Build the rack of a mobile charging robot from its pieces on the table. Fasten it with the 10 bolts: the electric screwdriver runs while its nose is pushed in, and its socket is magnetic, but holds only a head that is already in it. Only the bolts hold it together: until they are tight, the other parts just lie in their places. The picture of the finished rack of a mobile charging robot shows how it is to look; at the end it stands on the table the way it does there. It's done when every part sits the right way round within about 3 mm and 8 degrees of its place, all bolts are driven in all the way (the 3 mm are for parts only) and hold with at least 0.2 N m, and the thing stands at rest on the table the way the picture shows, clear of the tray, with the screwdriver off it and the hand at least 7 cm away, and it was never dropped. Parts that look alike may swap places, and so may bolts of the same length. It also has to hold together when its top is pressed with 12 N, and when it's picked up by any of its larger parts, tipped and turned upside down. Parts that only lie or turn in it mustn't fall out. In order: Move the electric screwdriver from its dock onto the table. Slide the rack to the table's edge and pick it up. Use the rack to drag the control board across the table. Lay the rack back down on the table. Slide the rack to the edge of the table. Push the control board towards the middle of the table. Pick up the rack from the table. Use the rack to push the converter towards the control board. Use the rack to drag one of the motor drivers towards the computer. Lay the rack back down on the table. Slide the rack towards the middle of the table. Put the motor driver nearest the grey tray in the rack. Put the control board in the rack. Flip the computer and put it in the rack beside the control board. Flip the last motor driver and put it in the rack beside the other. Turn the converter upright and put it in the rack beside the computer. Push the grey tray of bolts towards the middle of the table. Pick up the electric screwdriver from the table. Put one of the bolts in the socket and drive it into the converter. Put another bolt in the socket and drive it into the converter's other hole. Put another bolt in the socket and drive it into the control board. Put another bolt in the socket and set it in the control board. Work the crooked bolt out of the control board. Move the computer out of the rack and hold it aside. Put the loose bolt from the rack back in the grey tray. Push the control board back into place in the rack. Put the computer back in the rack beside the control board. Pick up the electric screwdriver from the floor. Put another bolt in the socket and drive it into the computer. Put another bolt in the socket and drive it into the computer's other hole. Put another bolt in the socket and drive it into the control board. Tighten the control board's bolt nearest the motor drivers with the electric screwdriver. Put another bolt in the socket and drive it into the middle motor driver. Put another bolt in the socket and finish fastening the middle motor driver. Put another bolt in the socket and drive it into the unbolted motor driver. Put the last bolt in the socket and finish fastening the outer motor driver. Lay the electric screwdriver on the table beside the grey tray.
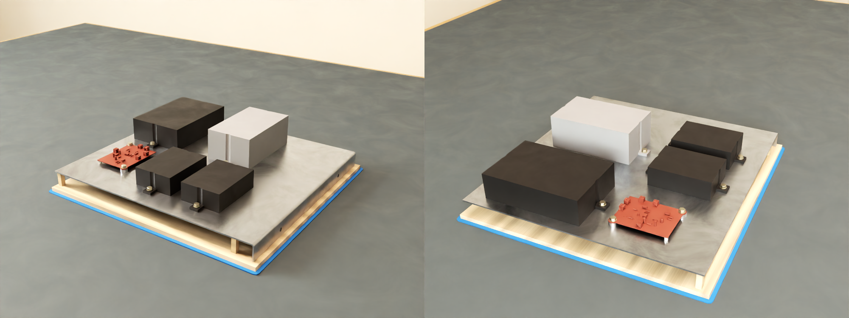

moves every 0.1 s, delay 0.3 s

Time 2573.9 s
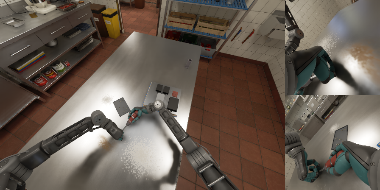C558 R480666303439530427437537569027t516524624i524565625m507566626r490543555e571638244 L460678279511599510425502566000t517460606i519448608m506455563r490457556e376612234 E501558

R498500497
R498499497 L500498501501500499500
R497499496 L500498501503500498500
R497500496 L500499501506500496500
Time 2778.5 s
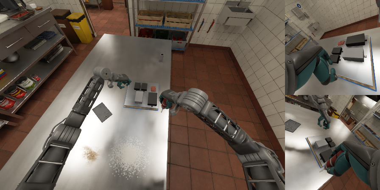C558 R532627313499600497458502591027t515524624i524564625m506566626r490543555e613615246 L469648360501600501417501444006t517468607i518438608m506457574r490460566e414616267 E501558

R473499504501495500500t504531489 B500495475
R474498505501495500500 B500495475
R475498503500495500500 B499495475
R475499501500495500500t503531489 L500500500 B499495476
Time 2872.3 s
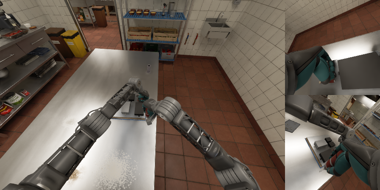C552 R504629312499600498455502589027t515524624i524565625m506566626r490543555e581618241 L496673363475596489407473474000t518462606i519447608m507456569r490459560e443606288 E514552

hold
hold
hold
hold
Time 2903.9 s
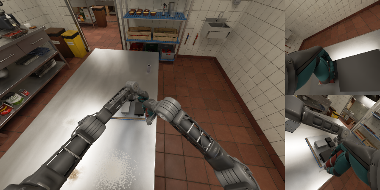C552 R504629312499600498455502589027t516524624i524565625m506566626r490543555e581618241 L497675364485599497405485473000t517461606i519447608m507456569r490459560e435614285 E514552

hold
hold
Rt502531489 Lt500499501
hold
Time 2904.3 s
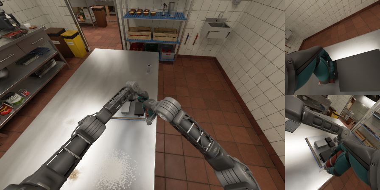C552 R504629312499600498455502589027t516524624i524565625m506566626r490543555e581618241 L497675364485599497405485473000t517461606i519447608m507456569r490459560e435614285 E514552

Lt500499500
Ri497486496
hold
hold
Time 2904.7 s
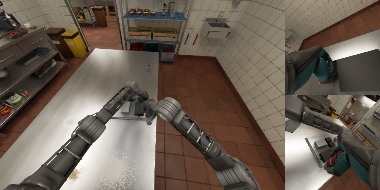C552 R504629312499600498455502589027t516524624i524565625m506566626r490543555e581618241 L497675364485599497405485473000t518461606i519447608m507456569r490459560e435614285 E514552

hold
hold
hold
hold
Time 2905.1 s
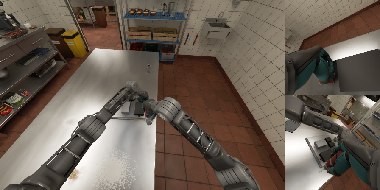C552 R504629312499600498455502589027t516524624i524565626m506566626r490543555e581618241 L497675364485599497405485473000t518461606i519447608m507456569r490459560e435614285 E514552

hold
hold
hold
hold
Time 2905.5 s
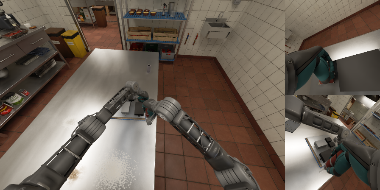C552 R504629312499600498455502589027t516524624i524565626m506566626r490543555e581618241 L497675364485599497405485473000t518461606i519447608m507456569r490459560e435614285 E514552

hold
hold
hold
hold
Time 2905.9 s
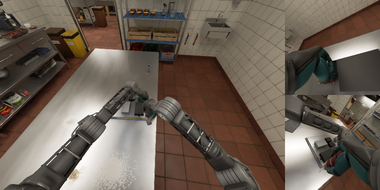C552 R504629312499600498455502589027t516524624i524565626m506566626r490543555e581618241 L497675364485599497405485473000t518461606i519447608m507456569r490459560e435614285 E514552

hold
hold
hold
hold
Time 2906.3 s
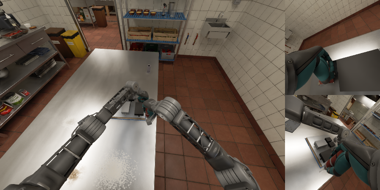C552 R504629312499600498455502589027t516524624i524565626m506566626r490543555e581618241 L497675364485599497405485473000t518461606i519447608m507456569r490459560e435614285 E514552

hold
hold
hold
hold
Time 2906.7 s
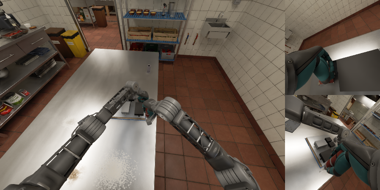C552 R504629312499600498455502589027t516524624i524565626m506566626r490543555e581618241 L497675364485599497405485473000t518461606i519447608m507456569r490459560e435614285 E514552

hold
hold
hold
hold
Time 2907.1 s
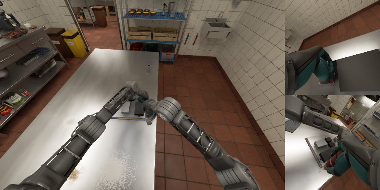C552 R504629312499600498455502589027t516524624i524565626m506566626r490543555e581618241 L497675364485599497405485473000t518461606i519447608m507456569r490459560e435614285 E514552

hold
Rt501531489
hold
hold
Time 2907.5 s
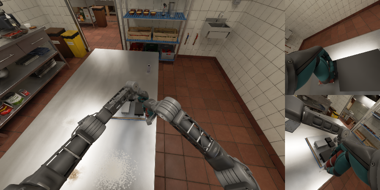C552 R504629312499600498455502589027t516524624i524565626m506566626r490543555e581618241 L497675364485599497405485473000t518461606i519447608m507456569r490459560e435614285 E514552

Rt502531489
hold
hold
hold
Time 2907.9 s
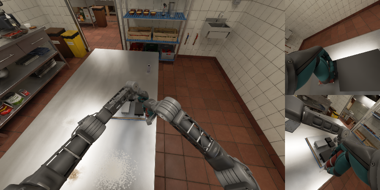C552 R504629312499600498455502589027t515524624i524565626m506566626r490543555e581618241 L497675364485599497405485473000t518461606i519447608m507456569r490459560e435614285 E514552

hold
hold
hold
L500499500
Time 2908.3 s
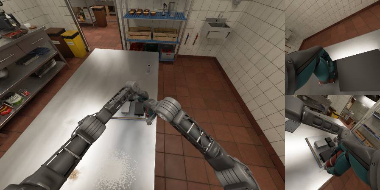C552 R504629312499600498455502589027t515524624i524565626m506566626r490543555e581618241 L497675364485599497405485473000t518461606i519447608m507456569r490459560e435614285 E514552

L499499500
hold
Rt503531489 L499500500
hold
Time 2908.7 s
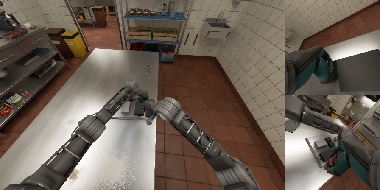C552 R504629312499600498455502589027t515524624i524565626m506566626r490543555e581618241 L497674364485599497405485473000t518461606i519447608m507456569r490459560e435614285 E514552

Li500503498
hold
hold
hold
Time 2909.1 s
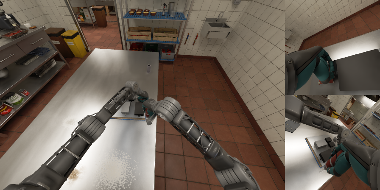C552 R504629312499600498455502589027t515524624i524565626m506566626r490543555e581618241 L497674363485599497405485473000t518461606i519447608m507456569r490459560e435614285 E514552

hold
hold
hold
hold
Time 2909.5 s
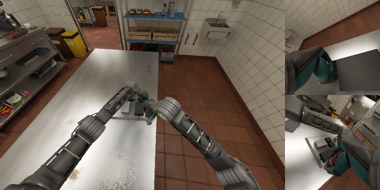C552 R504629312499600498455502589027t515524624i524565626m506566626r490543555e581618241 L497674363485599497405485473000t518461606i519447608m507456569r490459560e435614285 E514552

hold
hold
hold
Li500501499
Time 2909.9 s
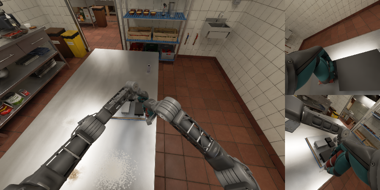C552 R504629312499600498455502589027t515524624i524565626m506566626r490543555e581618241 L497674363485599497405485473000t518461606i519447608m507456569r490459560e435614285 E514552

Lt500501500i500499500
Lt500504500i500496500
Lt500506500i499493500
Li499492500m500500502r500501503
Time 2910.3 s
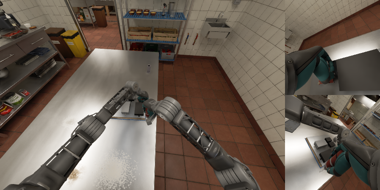C552 R504629312499600498455502589027t515524624i524565626m506566626r490543555e581618241 L497674363485599497405485473000t518461606i519447608m507456569r490459560e435614285 E514552

Lt500502501i499495500m500501503r500501504
Li500499500m500501504r500501504
Lm500500502r500500503
Lm500500502
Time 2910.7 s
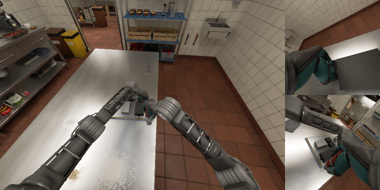C552 R504629312499600498455501589027t515524624i524565626m506566626r490543555e581618241 L496674364485599497405485473003t518466605i518439608m507456570r490459562e435614285 E514552

Lt500502500i500498500m500499502
L500499500
L500498500t500502500
L500497500
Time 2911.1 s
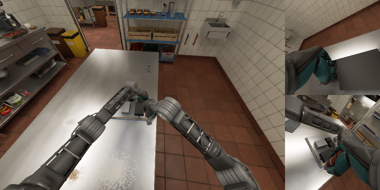C552 R504629312499600498455502589027t515524624i524565626m506566626r490543555e581618241 L497674364485599497405485473003t518466606i518439608m507457573r490460566e435614285 E514552

L500495500
L500493500
L499490501
L499487504
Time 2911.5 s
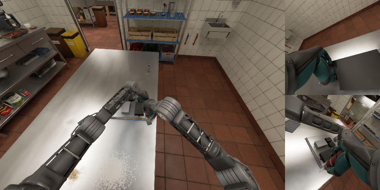C552 R504629312499600498455502589027t515524624i524565626m506566626r490543555e581618241 L497673363485599497405485473006t517468606i518437608m507456574r490460566e434614285 E514552

L499484506
L499485508
L498489507
L498494504
